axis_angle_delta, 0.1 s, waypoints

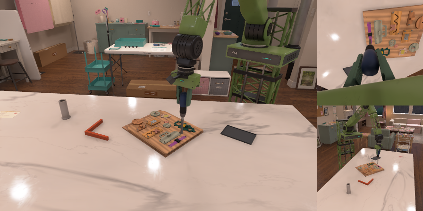R 860 79 199, 1 0 -100, 17 -99 0, 34. Base. Camera 1478 572 593, -62 -64 -45, -72 69 0

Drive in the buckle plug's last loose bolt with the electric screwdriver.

position: -2.8 0.3 0.1; rotation: -0.46 0.77 0.44 0.7; gripper: 2.4
base: 0.0 0.0 -0.1
